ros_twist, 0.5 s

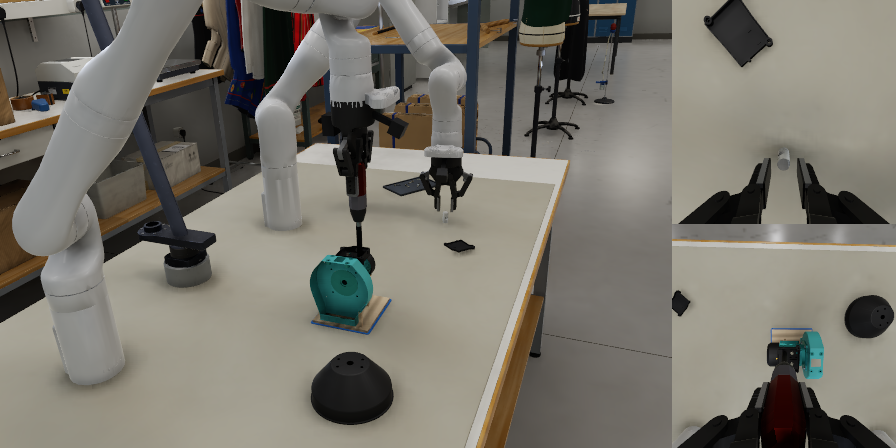R 416 15 265, 0 0 -100, 2 -100 0, 30. L 459 468 57, 0 0 -100, -99 -15 0, 28. Camera 821 -890 605, -41 82 -39, 90 42 -6

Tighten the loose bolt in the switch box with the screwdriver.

right_twist: {linear: {x: -0.032, y: -0.001, z: 0.047}, angular: {x: 0.00, y: 0.00, z: 0.00}}
right_gripper: {position: 0.000}
left_twist: {linear: {x: 0.000, y: 0.000, z: 0.000}, angular: {x: 0.00, y: 0.00, z: 0.00}}
left_gripper: {position: 0.028}
